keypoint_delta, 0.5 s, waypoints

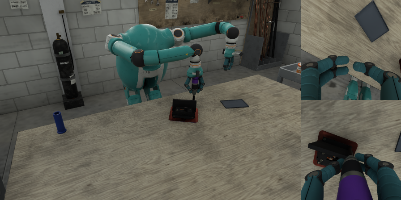R 239 525 1089, 3 100 1, 98 -4 21, 21, tips 0 -21 145, 12 17 146, -12 19 146. L 487 480 1288, 0 100 0, -59 0 -81, 7, tips 0 13 130, 12 -11 131, -12 -12 131. Base. Camera 664, -1 47 88, 100 3 0

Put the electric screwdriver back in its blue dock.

R500414500513499503484500497t500530485i500479490m500473487 L500500500498500496503500503t500500500i500500500m500500500 B500500500
